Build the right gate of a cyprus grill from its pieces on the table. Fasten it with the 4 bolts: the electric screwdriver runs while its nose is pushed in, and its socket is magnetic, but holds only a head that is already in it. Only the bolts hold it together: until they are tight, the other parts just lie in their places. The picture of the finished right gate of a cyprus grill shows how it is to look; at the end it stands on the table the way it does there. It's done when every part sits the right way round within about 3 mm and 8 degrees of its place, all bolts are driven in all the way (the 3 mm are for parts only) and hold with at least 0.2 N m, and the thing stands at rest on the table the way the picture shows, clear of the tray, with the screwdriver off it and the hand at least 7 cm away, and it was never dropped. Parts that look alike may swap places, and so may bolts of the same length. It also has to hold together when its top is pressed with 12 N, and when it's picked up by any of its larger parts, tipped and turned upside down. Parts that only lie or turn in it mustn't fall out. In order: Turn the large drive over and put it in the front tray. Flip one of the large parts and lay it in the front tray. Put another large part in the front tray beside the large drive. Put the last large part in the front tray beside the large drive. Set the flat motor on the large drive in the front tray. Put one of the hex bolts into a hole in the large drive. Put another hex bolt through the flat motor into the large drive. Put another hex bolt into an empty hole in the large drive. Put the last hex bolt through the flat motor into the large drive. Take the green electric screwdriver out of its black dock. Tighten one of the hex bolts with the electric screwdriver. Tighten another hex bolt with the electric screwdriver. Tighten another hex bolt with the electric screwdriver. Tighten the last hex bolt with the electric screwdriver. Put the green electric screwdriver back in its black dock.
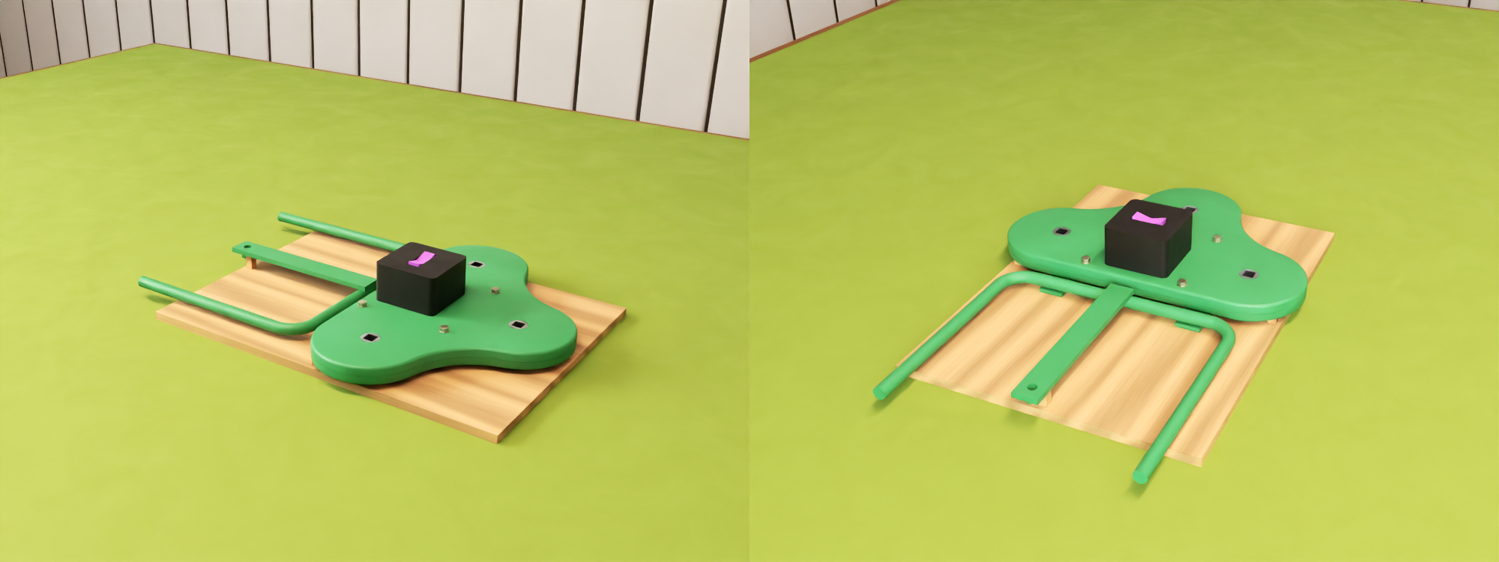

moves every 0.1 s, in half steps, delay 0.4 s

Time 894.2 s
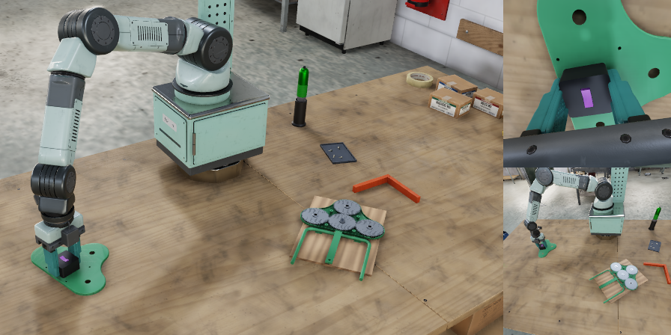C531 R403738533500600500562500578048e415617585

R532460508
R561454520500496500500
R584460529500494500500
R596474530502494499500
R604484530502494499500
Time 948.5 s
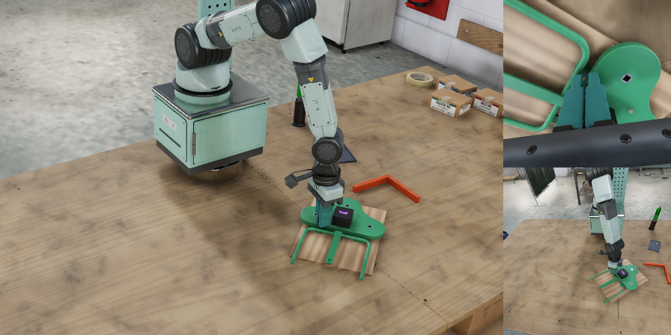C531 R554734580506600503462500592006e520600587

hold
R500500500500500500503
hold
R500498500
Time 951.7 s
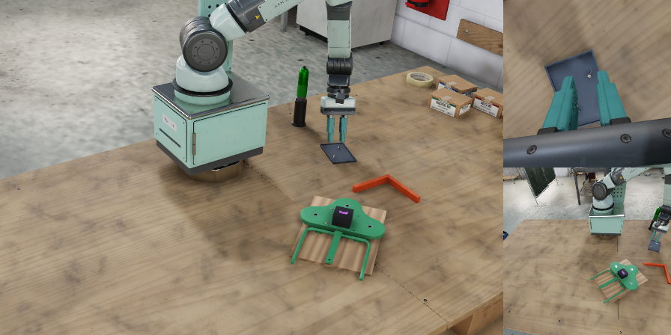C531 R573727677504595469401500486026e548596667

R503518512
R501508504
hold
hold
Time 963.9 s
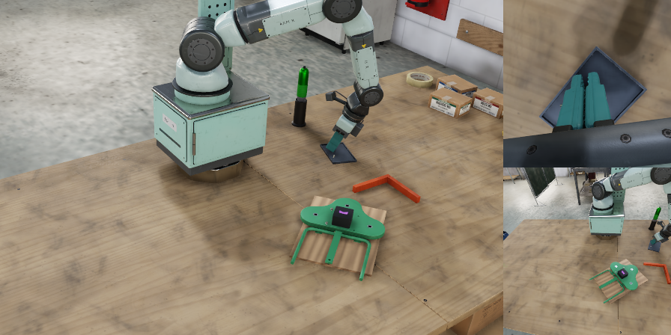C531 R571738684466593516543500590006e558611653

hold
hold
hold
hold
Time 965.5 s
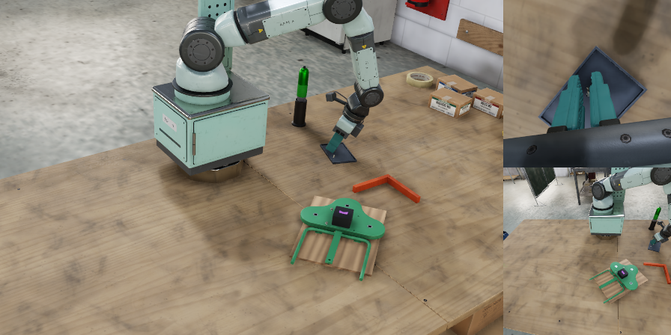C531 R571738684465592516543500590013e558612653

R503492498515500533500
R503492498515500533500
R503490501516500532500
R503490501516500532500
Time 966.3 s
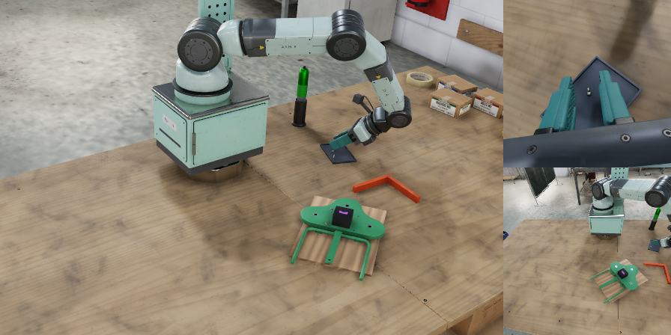C531 R572733683430564533543500590030e563632643

R502514499507500514500
R500512500503500508500
hold
hold
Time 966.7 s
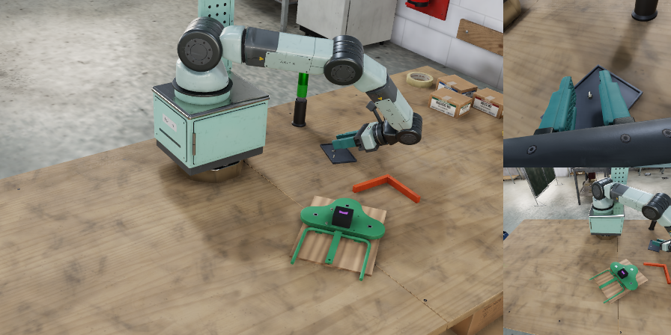C531 R573731682418543539543500590030e564649643

hold
hold
hold
hold
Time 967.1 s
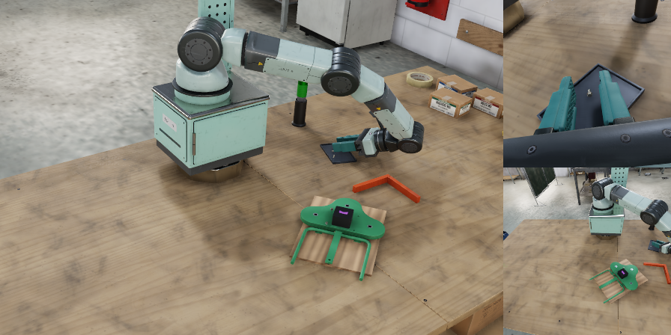C531 R574733682416537540543500590030e563657644

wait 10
R498500501500500500482
R494504502
R491506504
R492508503
R494510502
R497510499
R500508500
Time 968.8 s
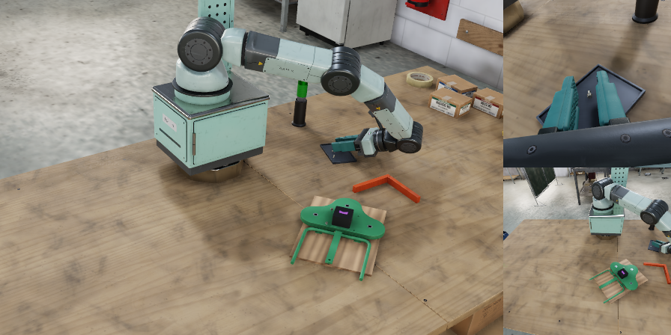C531 R573734683416537540543500590018e563657644

R500506500
R500504500
hold
hold
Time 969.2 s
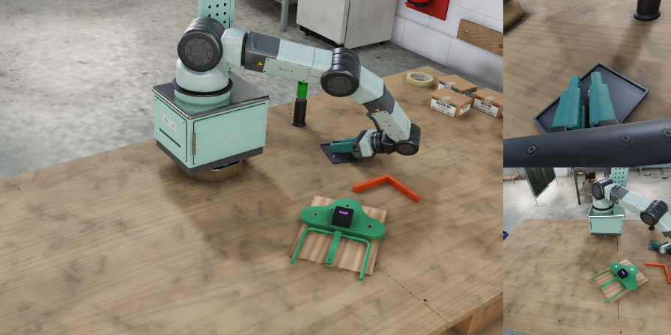C531 R572736683416538540543500590012e563658644

R500500500500498500488
hold
R500500500500500500500
hold
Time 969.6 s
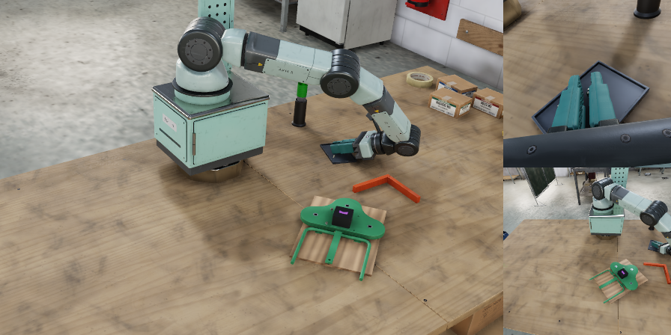C531 R572736683416538540543500590012e563659644

hold
hold
hold
hold
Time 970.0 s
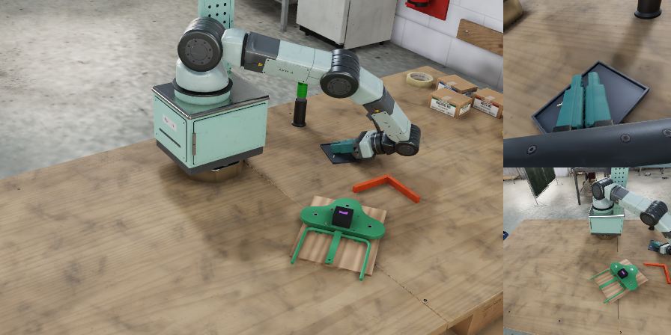C531 R572736683416538539542500591006e563659644

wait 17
R500488488497502495500
R500474471495504489500
R504464445491506479500
R505460425485510474500
R505466410482512469500
R504478404481512467500
R505486403481512467500
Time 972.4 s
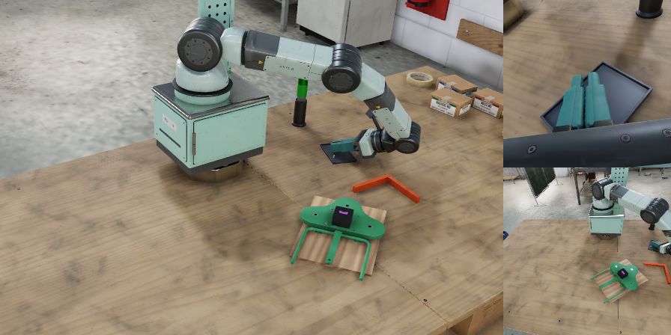C531 R572734680418542540544500590006e564652641

R508486399479512468500
R505488403480510470500
R502488405477510469500
R502486405477512469500
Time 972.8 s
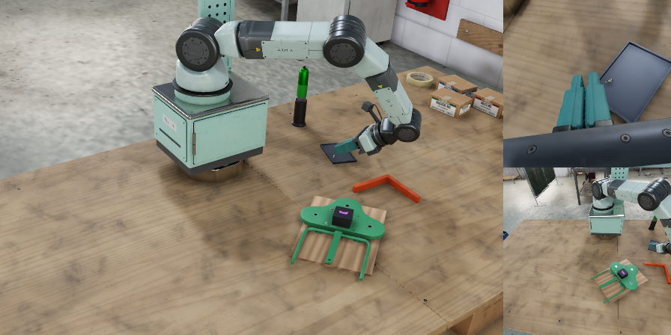C531 R573727663432562540551500586006e560629629

R503484407479512471500
R505484403476512470500
R504486404474512472500
R504488401474512472500
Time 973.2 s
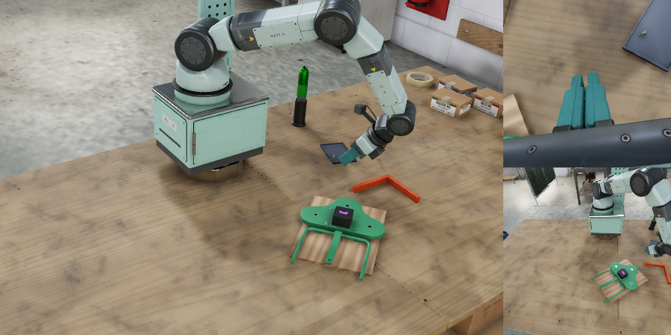C531 R574725642453581534558500581006e552612620

R504492401475512473500
R505504406475512473500
R506520407473512474500
R508532421476510478500
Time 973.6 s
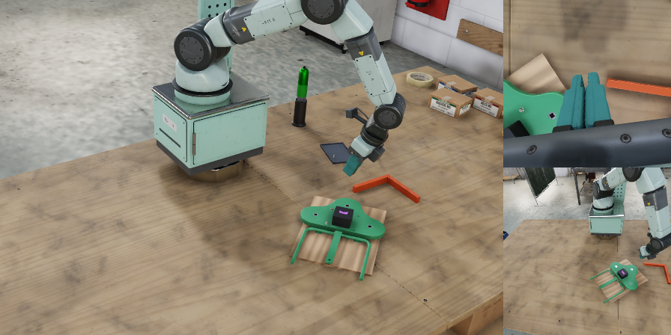C531 R574722622474594522565500576006e544599616

R507540442482506483500
R505540468489504491500
R501538487
R502522499
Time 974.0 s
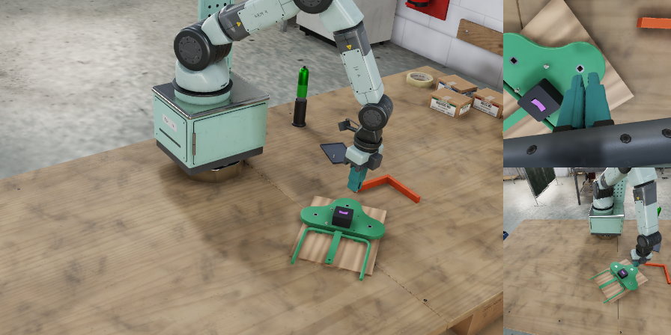C531 R576722601494600506572500570006e539594613

R500510500
hold
R500500500
hold
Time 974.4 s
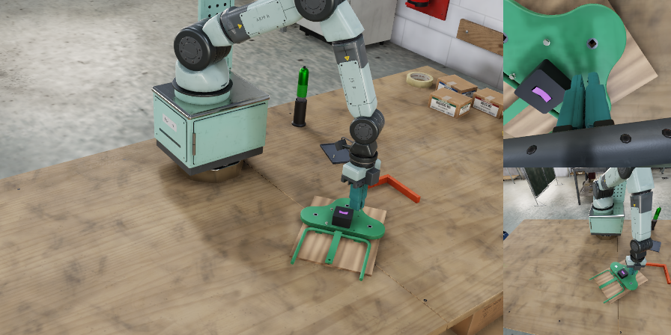C531 R577730593502600497574500567006e542599612

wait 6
R498504501
R498508501
R498508501
R500506500
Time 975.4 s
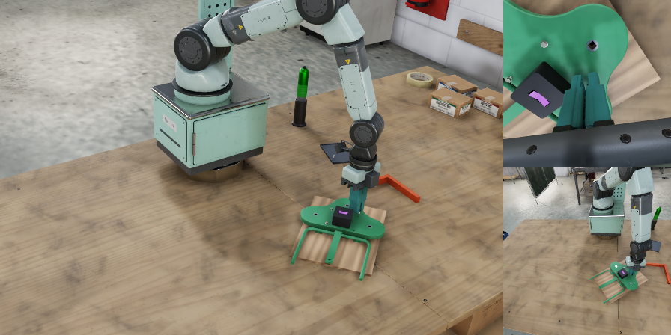C531 R577732593502600497574500567006e542600612

R500504500
R499504498
R501504497
R502504499
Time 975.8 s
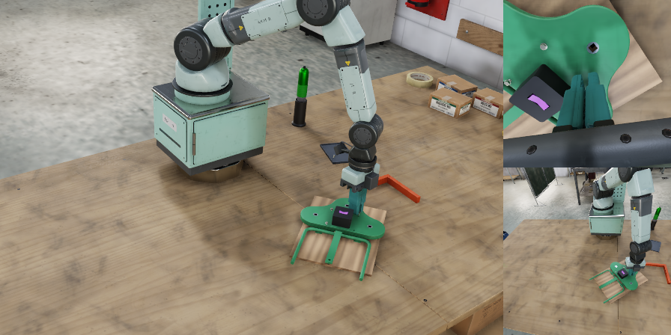C531 R576733593502600497574500567006e543601611

R500504500
hold
hold
hold
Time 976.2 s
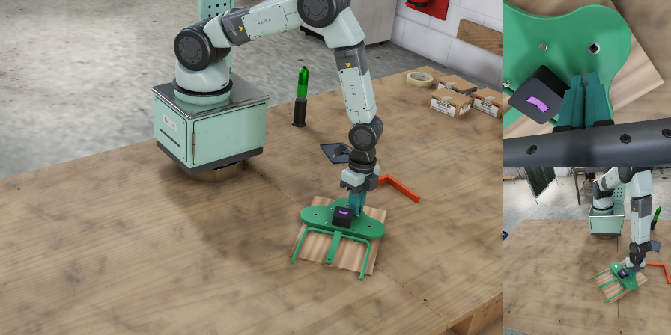C531 R576734593502600497574500567006e543602611

hold
hold
hold
hold
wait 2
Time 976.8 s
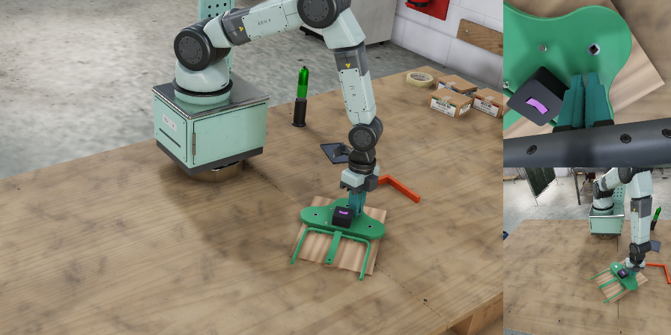C531 R576734593502600497574500567006e543602611

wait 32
R500502500
R500504500500500500509
hold
R500502500500500500514
R500500500500500500503
R500500500
hold
hold
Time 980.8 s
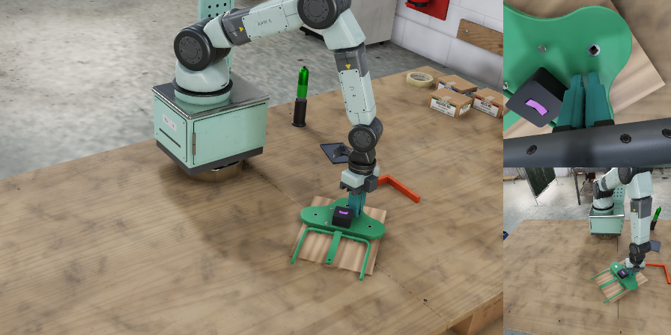C531 R576735593502600497574500567013e543603611

hold
R500500500500500500503
hold
R500498500
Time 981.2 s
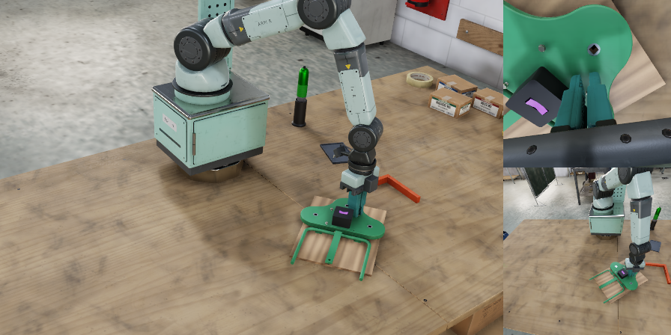C531 R576735593502600497574500567009e543603611

R500484500
R500464500
R501454509500496500500
R500452522499490498500
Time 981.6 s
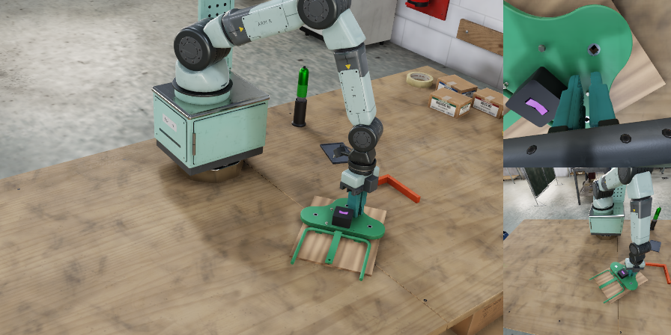C531 R576735593502600497574500567012e543603611

R500458536498478497500
R500466548495468496514
R503476555494464494500
R503482563496462493500
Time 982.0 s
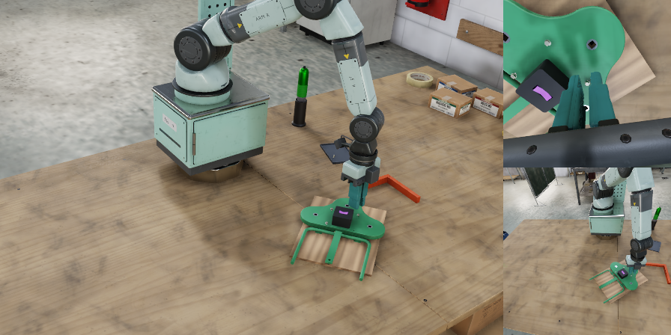C531 R577727594503600497573500569012e541598612

R501492564498462494500
R500500562498462494500
R502504565497462492500
R502506565497462492500
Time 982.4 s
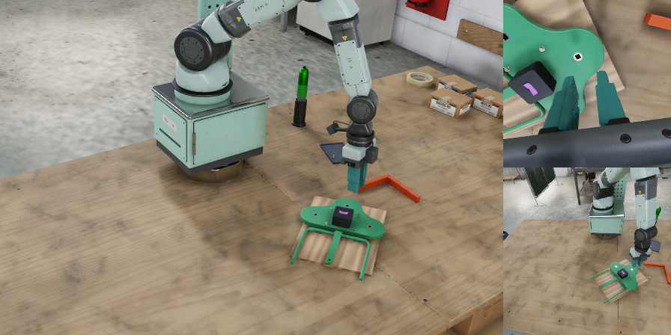C531 R577721605507600495555500584026e538590619

R500508565498462494500
R499508563498464494500
R499508563500464493500
R497508564500462493500
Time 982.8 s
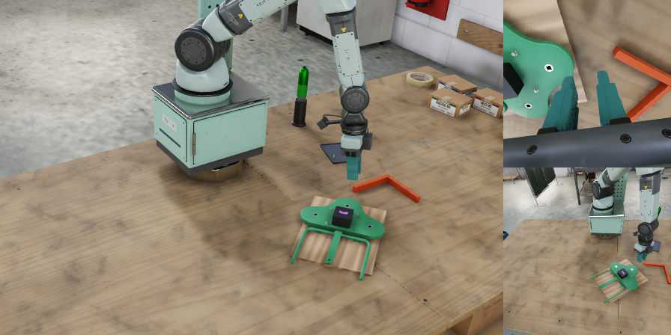C531 R577721619514599496529500596026e539587626

R496508563500462493500
R499508563500462493500
R498510566502462492500
R498508566502462492500
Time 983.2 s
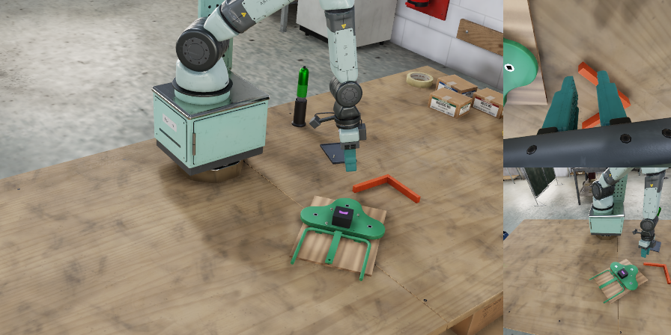C531 R577722632519598500502500600026e541587634

R495506565503464493500
R495506565503462493500
R497508564504462492500e510510529
R496512567506462494500
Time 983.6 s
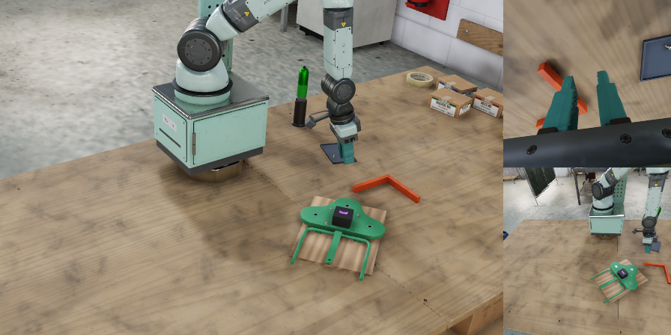C531 R576724646524597506475500597026e543588641

R497514564504464495500
R497516562504464495500
R497522557506462494500
R499526553506464494500
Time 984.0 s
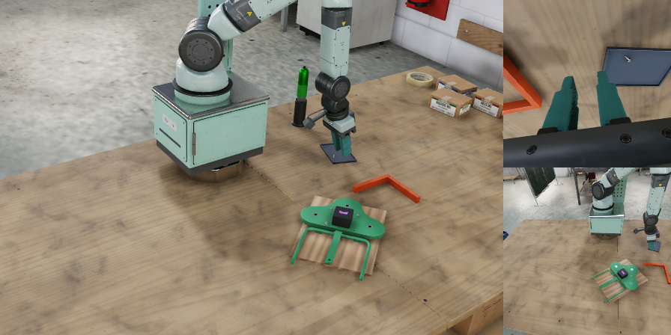C531 R575726660526595516448500586026e545589648

R497528543505472497500
R498528530503482498500
R499520513
hold
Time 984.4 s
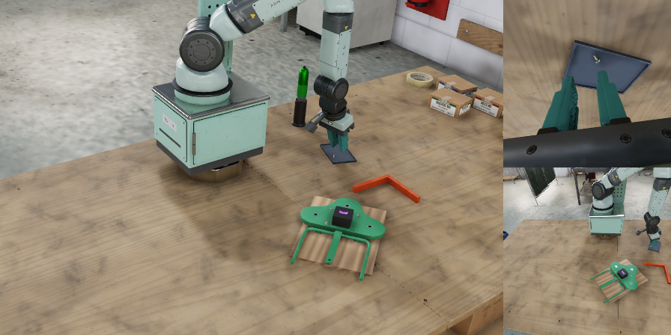C531 R575730672524594526427500569026e548593652

hold
hold
hold
hold
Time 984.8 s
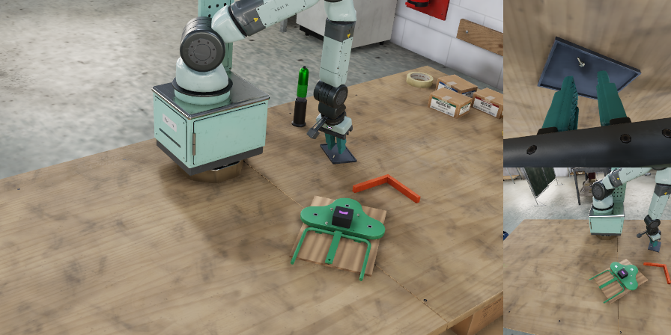C531 R574735678522593530420500560026e552599654

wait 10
R500500500500498500497
R499504496
R497512492500496500500
R497514492500496500497
R498512497
R499510498500500500497
R500508500
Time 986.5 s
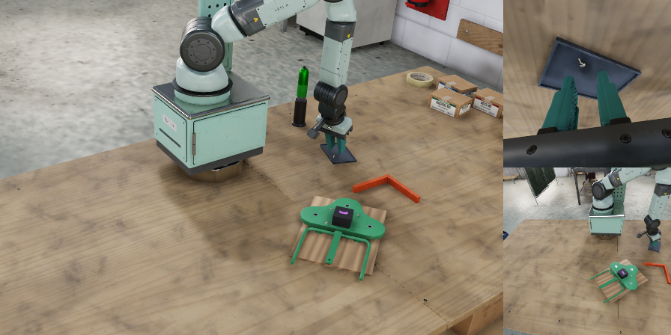C531 R574735678522593530420500560023e552599654

R500506500500500500497
hold
hold
R500500500500500500497
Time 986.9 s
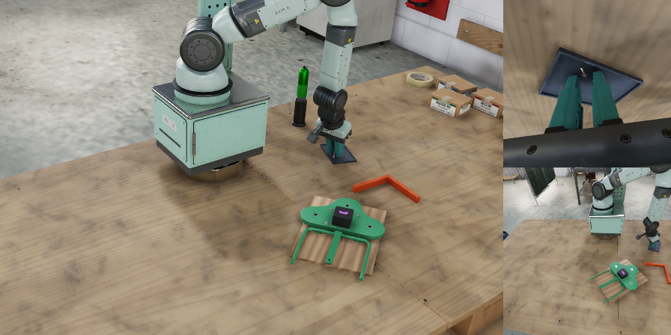C531 R574738677522593530419500558017e553602653

hold
R500500500500500500497
hold
hold
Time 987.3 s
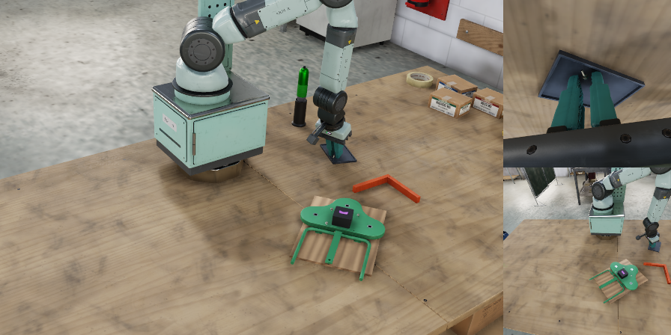C531 R574738677522593530419500558014e554603654

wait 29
R501494502500504500500
R502486503500508500500
R504486502500518500500
R504490499500530500500
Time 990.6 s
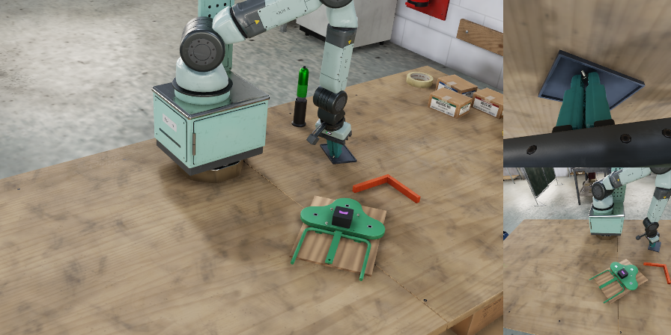C531 R574738677522593530419500558007e554603654

R503496498500536500500
R503498498500540500500
R504498499499540498500
R504496499499540498500
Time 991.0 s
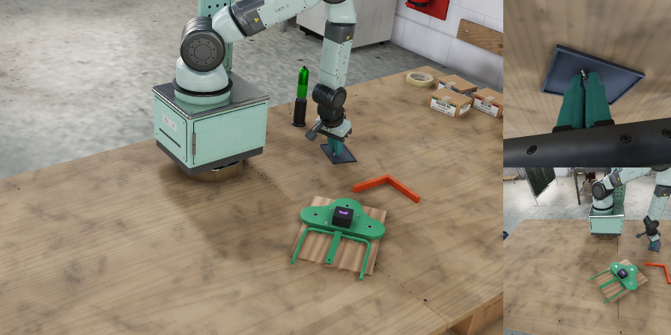C531 R574736677524593528425500566007e553601655

R503496498500540500500
R502500496500540500500
R499502496500540500500
R498502494500538500500
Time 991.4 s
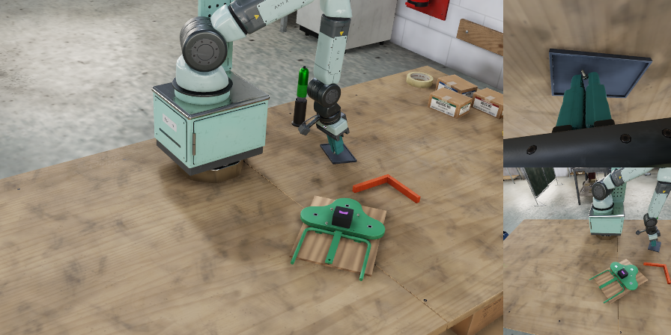C531 R575735677532593520446500584007e551600664

R497502492500540500500
R497502492500540500500
R498504494500536500500
R498506494498532501500
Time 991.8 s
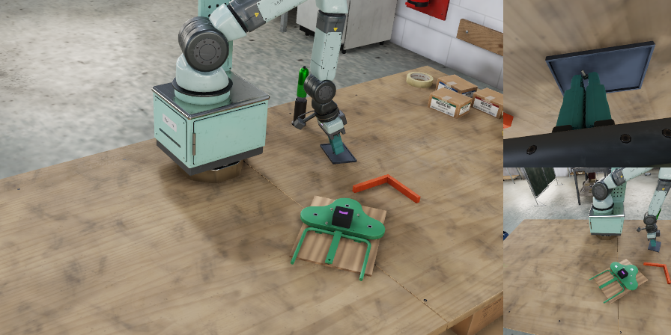C531 R576735676536593510473500596007e550599671

R498510494498522501500
R499510498500510500500
R500508500
R501506502500500500506
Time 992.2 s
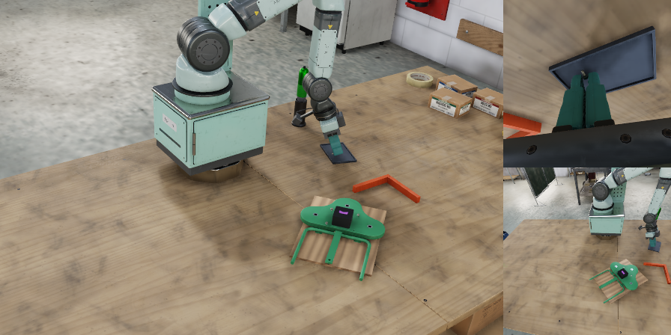C531 R575736674538593500501500600007e548600677

hold
hold
hold
hold
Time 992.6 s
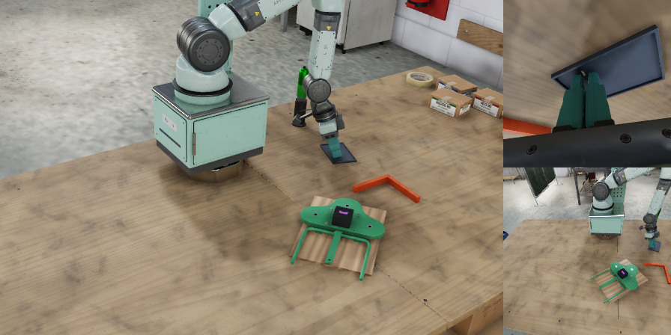C531 R575738674537593497508500600007e548602680

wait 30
R498496501500498507500
R497488499502496518500
R497486499503494529500
R497490502503494537517
R497494502501494538500
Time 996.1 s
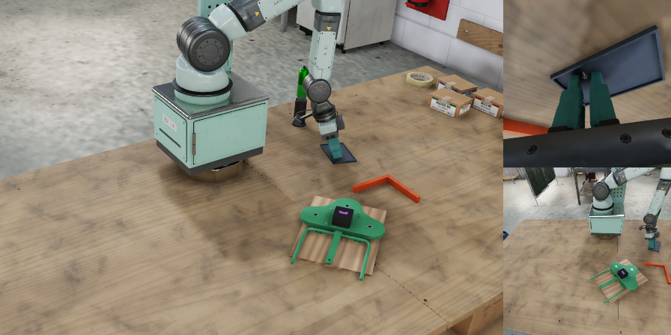C531 R575738674537593497508500600013e548602680

R497494499501492538500
R496492498501492538500
R496492498500492540500
R496494501499492539500
